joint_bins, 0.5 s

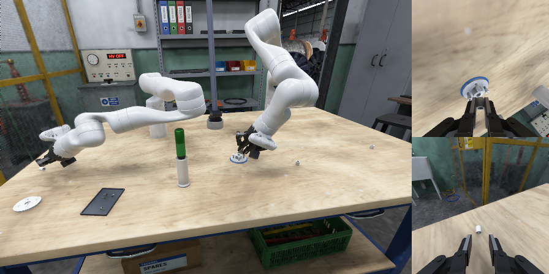R joints 23 91 79 105 -38 40 -69, 357 -710 59, -44 -75 -49, -87 50 0, 30. L joints 40 61 34 73 -49 92 24, 434 28 67, -57 -22 -79, -22 -89 40, 13. Camera 1072 -216 415, -91 13 -40, 16 99 -2

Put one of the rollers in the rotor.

128 128 128 128 128 128 128 87 130 131 130 129 124 126 131 1
